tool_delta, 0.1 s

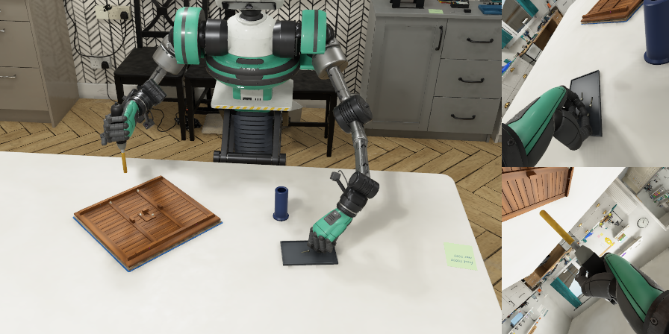R -423 743 1349, -91 4 -41, 40 24 -88, 0, tips 36 65 102, 20 37 70, 5 35 70, -9 29 69, -21 28 68. L 195 1028 1200, 1 100 1, 89 -1 46, 0, tips 18 -39 106, 19 -52 107, 7 -44 66, -10 -40 59, -21 -40 53. Base. Camera 1027, 0 53 85, 100 0 0

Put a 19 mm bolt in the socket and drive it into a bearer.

R499500500500501500500t497506496i500508483m500509482r498512478l499512477 L500501498t500498499i500503499m500499498r500499499l500500499
